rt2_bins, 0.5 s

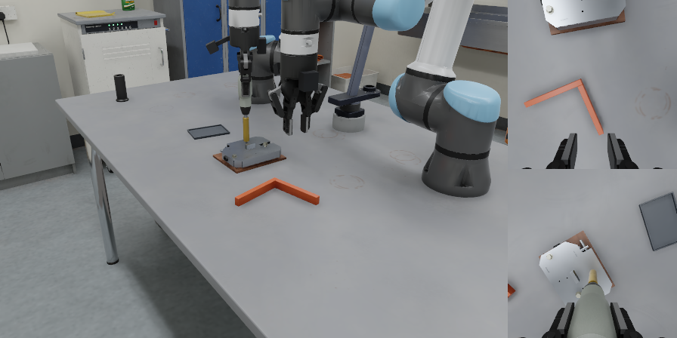R 376 -14 191, 0 0 -100, -50 -86 0, 37. L 408 241 172, 0 0 -100, -98 17 0, 31. Camera 982 944 498, -50 -75 -44, -83 55 -1

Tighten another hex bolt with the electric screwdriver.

0 128 128 127 128 128 128 175 128 128 128 128 128 128 159
